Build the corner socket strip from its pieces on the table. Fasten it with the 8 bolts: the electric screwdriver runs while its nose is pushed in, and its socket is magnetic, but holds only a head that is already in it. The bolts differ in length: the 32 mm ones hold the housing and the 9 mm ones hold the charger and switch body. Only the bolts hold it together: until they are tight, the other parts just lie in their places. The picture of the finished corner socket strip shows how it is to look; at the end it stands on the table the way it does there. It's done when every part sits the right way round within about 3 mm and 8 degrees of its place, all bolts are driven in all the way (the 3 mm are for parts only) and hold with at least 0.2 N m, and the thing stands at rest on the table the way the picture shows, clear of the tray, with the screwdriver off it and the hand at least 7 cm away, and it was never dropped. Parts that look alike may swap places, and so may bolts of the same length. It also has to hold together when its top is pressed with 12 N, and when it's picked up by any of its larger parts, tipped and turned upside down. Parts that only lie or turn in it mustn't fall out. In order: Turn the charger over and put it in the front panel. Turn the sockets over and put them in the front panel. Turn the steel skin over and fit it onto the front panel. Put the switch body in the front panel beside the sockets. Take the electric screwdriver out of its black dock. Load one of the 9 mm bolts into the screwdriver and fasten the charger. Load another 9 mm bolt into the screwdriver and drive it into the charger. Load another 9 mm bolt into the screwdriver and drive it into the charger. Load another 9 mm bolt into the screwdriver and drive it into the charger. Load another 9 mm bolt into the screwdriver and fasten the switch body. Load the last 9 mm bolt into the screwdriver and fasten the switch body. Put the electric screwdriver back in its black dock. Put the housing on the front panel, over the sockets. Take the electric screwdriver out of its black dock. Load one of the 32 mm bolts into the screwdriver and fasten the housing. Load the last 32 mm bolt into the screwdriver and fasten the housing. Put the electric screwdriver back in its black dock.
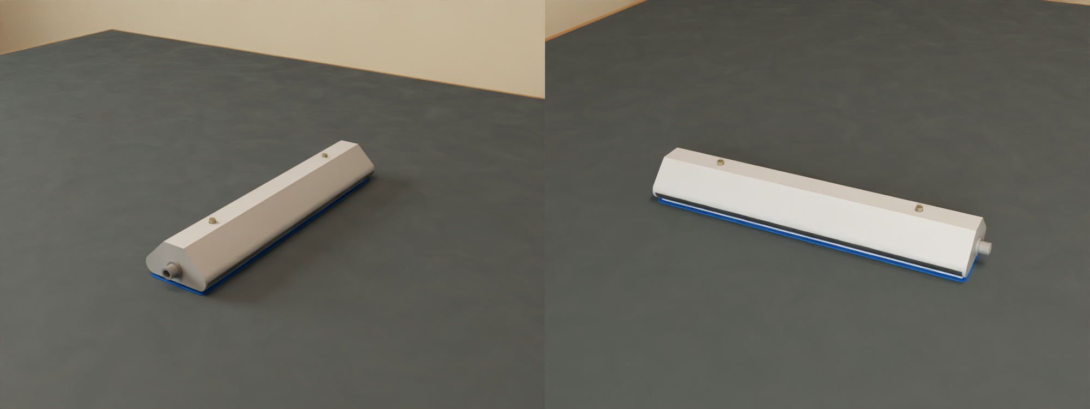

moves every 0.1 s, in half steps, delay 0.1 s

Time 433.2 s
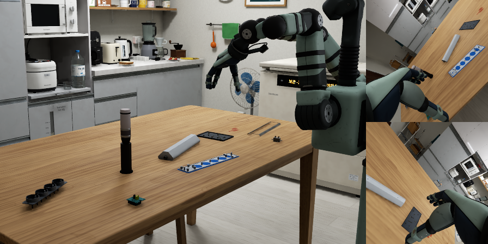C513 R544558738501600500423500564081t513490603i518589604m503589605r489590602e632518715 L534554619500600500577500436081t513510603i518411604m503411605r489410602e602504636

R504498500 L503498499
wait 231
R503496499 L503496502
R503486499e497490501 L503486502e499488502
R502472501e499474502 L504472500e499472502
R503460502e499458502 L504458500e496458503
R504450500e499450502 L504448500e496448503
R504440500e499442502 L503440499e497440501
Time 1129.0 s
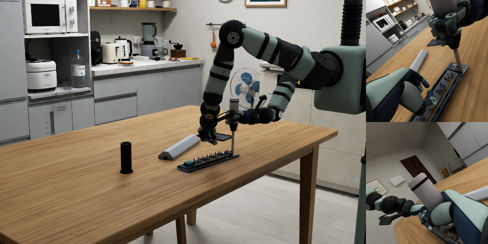C513 R547595691464498407407497536000t512542599i518542602m504530597r490537599e623554756 L530620684528595513542500409002t514471591i515450592m505463562r491466556e542513630

R503468499 L504486497
R502458501e496462503 L504482497
R503456499 L503482499
R503462499 L503486499
R504472500 L503490499
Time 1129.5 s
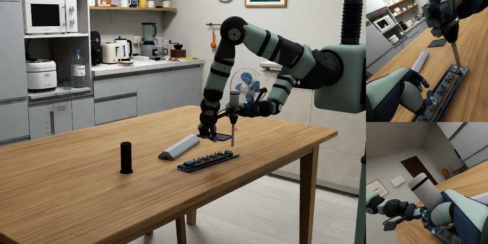C513 R547587691464498407407497536000t512542599i518542602m504530597r490537599e622547757 L530617683528595513542500409002t514471591i515450592m505463562r491466556e542510629

R504484500 L502492501
hold
hold
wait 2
B502499500
B507494500
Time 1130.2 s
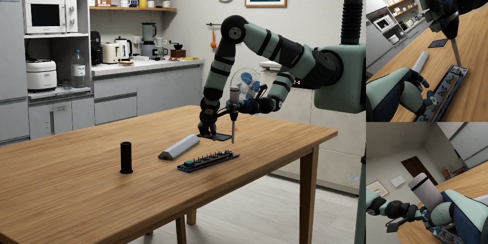C513 R547584691464498407407497536000t512542599i518542602m504530597r490537599e623544758 L529616684528595513542500409002t514471591i515450592m505463562r491466556e543509629

B515487500
B525480500
B533473499
B540467499
B545463500
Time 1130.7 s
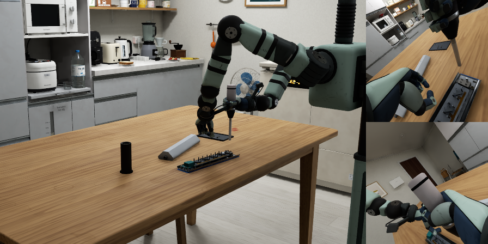C513 R544584706464498407407497536000t512542599i518542602m504530597r490537599e621544770 L527616699528595513542500409002t514471591i515450592m505463562r491466556e541509642

B549460500
B551458499
B552457499
B552457500
B550458500
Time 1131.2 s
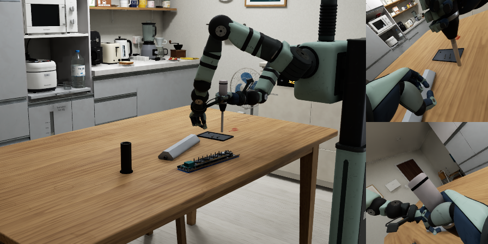C513 R539584740464498407407497536000t512542599i518542602m504530597r490537599e615544803 L521616733528595513542500409002t514471591i515450592m505463562r491466556e535509675

B546462499
B540467499
B534472500
B527478500
B518485500
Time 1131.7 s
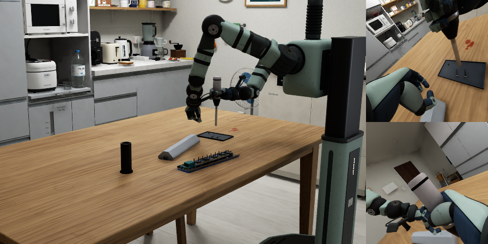C513 R535584768464498407407497536000t512542599i518542602m504530597r490537599e611544833 L517616761528595513542500409002t514471591i515450592m505463562r491466556e531509705

B509492500
hold
hold
L502498497
hold
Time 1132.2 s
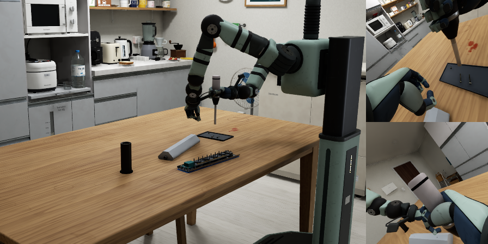C513 R534584772464498407407497536000t512542599i518542602m504530597r490537599e610544839 L517616765528595513542500409002t514471591i515450592m505463562r491466556e530509711

hold
hold
hold
hold
hold
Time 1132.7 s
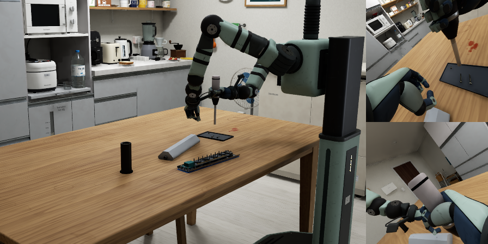C513 R534584773464498407407497537000t512542599i518542602m504530597r490537599e610544839 L517616766528595513542500409002t514471591i515450592m505463562r491466556e530509711

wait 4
Rm500499499
hold
hold
hold
R504496500 L503496502500502500500
R507490504504496500500 L507492508500508500500
R511488504507492499500 L508488514500516500500
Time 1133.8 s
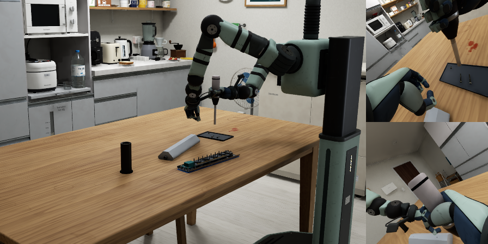C513 R534584773464498407407497536000t512542599i518542602m504530597r490537599e610544839 L517616766528595513542500409002t514471591i515450592m505463562r491466556e530509711

R515492502513488498500 L511492518499524502500
R517498498517484498500 L512496520497532501500
R522502498521480500500 L515500522497536501500
R526504499522478501500 L514502524500538500500
R530504501521478503500 L515502522500538500500
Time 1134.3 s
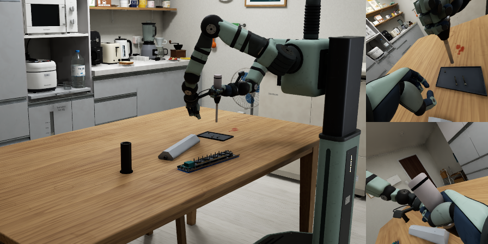C513 R538584773475509404403494524000t512542599i518542602m504530597r490537599e611537840 L519615770530595505519499402002t514471591i515450592m505463562r491466556e530510717

R533506502521478503500 L515500522499538502500
R536508502522478506500 L515500522497538501500
R537508503522478506500 L515500522497538501500
R538510505521478507500 L513502521499538502500
R539510508521478507500 L513502521499538502500
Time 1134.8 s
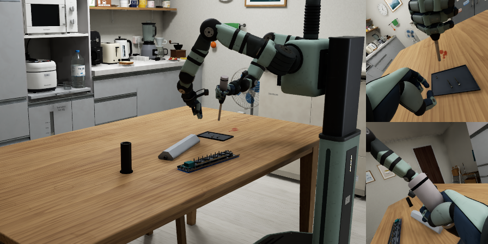C513 R547587773494527404401488503000t512542599i518542602m504530597r490537599e611530840 L522616776530595493484497401002t514471591i515450592m505463562r491466556e530513727

R540514511520478509500 L515502522499536502500
R542516515519478511500 L515502522500536500500
R546518517519478511500 L514504524500538500500
R548518518519478511500 L513504521499538502500
R548520520518478513500 L513504521499538502500
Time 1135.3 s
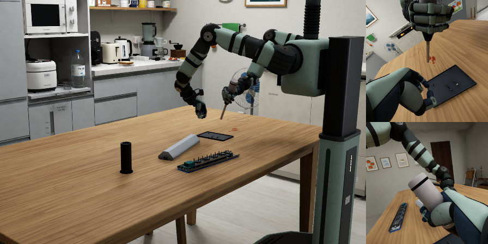C513 R557592777509544411404480481000t512542599i518542602m504530597r490537599e612526840 L524617782525595483451497413002t514471591i515450592m505463562r491466556e530519737

R547522522517478514500 L516504520499538502500
R546524524515478513500 L516504520499538502500
R547526526515478515500 L516504520499538502500
R548526529514478517500 L516506520499538502500
R547526531514476517500 L514506519501538503500
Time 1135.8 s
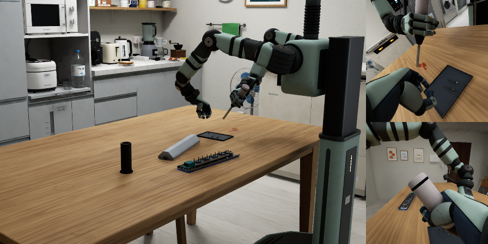C513 R570600783519558421413473459000t512542599i518542602m504530597r490537599e613526841 L527619787516595475424495435002t514471591i515450592m505463562r491466556e533525747

R546528533513476519500 L514508519501538503500
R547530535513478519500 L515510518499538502500
R545532539513478519500 L515510518499536502500
R544534541510478519500 L514510517501538503500
R541536541507478520500 L514512517502538501500
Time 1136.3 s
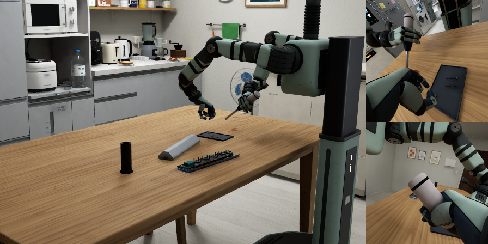C513 R581609793523569432428465440000t512542599i518542602m504530597r490537599e614529843 L530621793505596471407494465002t514471591i515450592m505463562r491466556e537532756

R540538543507478520500 L512514516500538500500
R538540542507478520500e520544525 L511514513501538503500
R537544541504480521500 L509514512501538503500
R532544541504480521500e527554525 L512514511501538503500
R527542538503480520500 L511514509501536503500
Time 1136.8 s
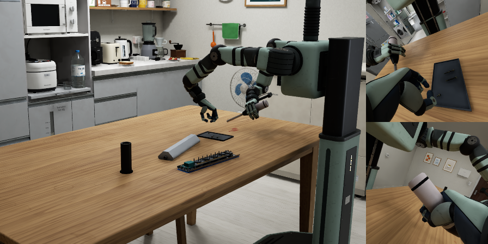C513 R591620805522577440449456426000t512542599i518542602m504530597r490537599e619539848 L532626797493596472400493500002t514471591i515450592m505463562r491466556e542542763

R521542528503484515500e525558516 L510516506499534502500
R514538517501490510500 L507518504500528500500
R507534504 L505528498500516500500
R502522501e509536496 L504524497
R502512497 L503516495
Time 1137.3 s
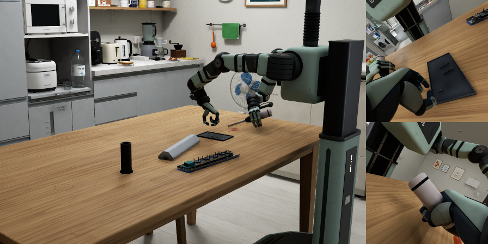C513 R596632812520580443464452420000t512542599i518542602m504530597r490537599e623552852 L534631800485596475404492526002t514471591i515450592m505463562r491466556e547550767

hold
R502500497502500501500m500499500
L502498497
hold
hold
Rm500498499
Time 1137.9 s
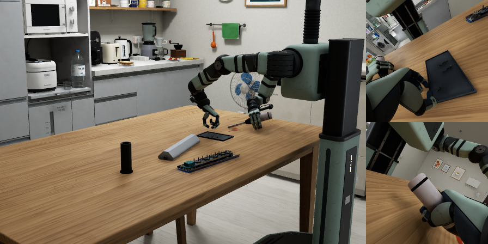C513 R596634812519580443464452420000t512542599i518542602m504530598r490537599e623554852 L534633800485596475404492526002t514471591i515450592m505463562r491466556e547552767

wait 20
Rm500498498
hold
hold
Rm500499499
hold
hold
hold
hold
hold
L501500494
L499506490
L497510485
L495514484
L497516485
L500516488
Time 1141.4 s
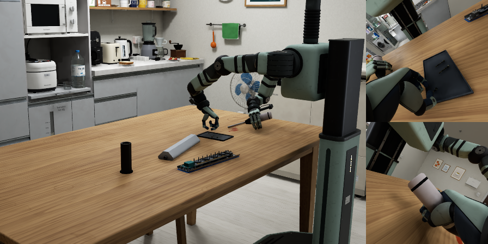C513 R596634812519580443464452420000t512542599i518542602m504530597r490537599e623554852 L533635798485596475404492526002t514471591i515450592m505463562r491466556e547553767

L501514494
L503512495
L503508495
L502504497
hold
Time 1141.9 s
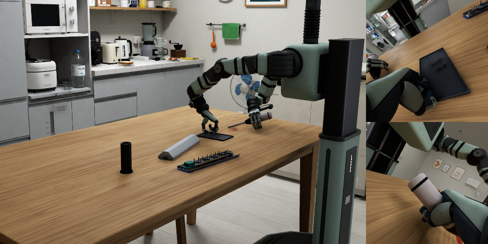C513 R596634812519580443464452420000t512542599i518542602m504530597r490537599e623554852 L533639796485596475404492526002t514471591i515450591m505463562r491466556e547556766

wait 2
Lt500499500i499500502
hold
Li499499502
L502504497t500496500i500502501
Lt500495500i500504501
Rm500499500
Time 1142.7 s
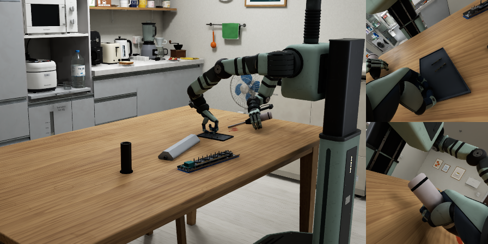C513 R596634812519580443464452420000t512542599i518542602m504530597r490537599e623554852 L533639796485596475404492526000t514469591i515452591m505463562r491466556e547556766

L502500497t500496500i500504501
Lt500497500i500501500
Rm500498499 Lt500500499r500500499
Lt501497497i501503497m500500497r500500497
hold
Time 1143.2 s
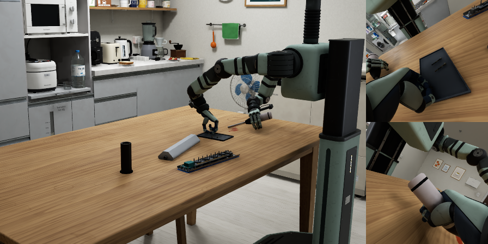C513 R596634812519580443464452420000t512542599i518542602m504530598r490537599e623554852 L533639796485596475404492526000t515466590i516455591m505463562r491466555e547556766

Li501504498
L505502496m500500497r500500498
L503496495r500500498
L502490497i500503499m500500497r500500498
L502482497m500500497r500500498
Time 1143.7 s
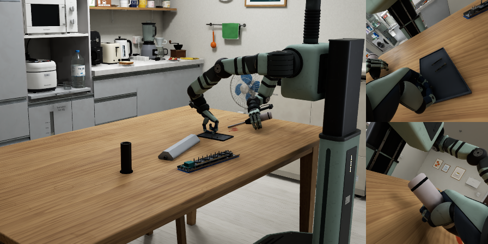C513 R596634812519580443464452420000t512542599i518542602m504530598r490537599e623554852 L533639796485596475404492526000t515467590i516456591m506463557r491466551e547556767

L502478497r500500498
L502478497m500500498r500499498
L502480497m500499498r500499498
L505486496
Lr500499499
